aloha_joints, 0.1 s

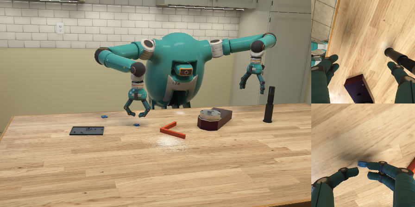R joints 77 80 -53 94 87 -85 -34, 524 -372 46, 0 1 -100, 39 92 0, 16, tips 0 -17 129, 12 16 130, -12 16 129. L joints 109 91 -78 117 -78 85 70, 450 298 152, 0 0 -100, 94 33 -1, 116, tips 0 67 145, 12 -66 147, -12 -66 147. Torso joints 392. Base. Camera 1914 -671 527, -92 26 -28, 26 97 4
[1.909, 1.588, -1.362, 2.038, -1.354, 1.483, 1.220, 0.92, 0.000, 0.067, 0.145, 0.012, -0.066, 0.147, -0.012, -0.066, 0.147, 1.345, 1.397, -0.931, 1.644, 1.526, -1.483, -0.602, 0.13, 0.000, -0.017, 0.129, 0.012, 0.016, 0.130, -0.012, 0.016, 0.129, 0.392, 0.000, 0.000, 0.000]

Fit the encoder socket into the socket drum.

[1.908, 1.587, -1.363, 2.037, -1.355, 1.482, 1.219, 0.92, 0.000, 0.067, 0.145, 0.012, -0.066, 0.147, -0.012, -0.066, 0.147, 1.336, 1.382, -0.947, 1.624, 1.514, -1.461, -0.811, 0.16, 0.000, -0.019, 0.130, 0.012, 0.018, 0.131, -0.012, 0.018, 0.130, 0.392, 0.000, 0.000, 0.000]
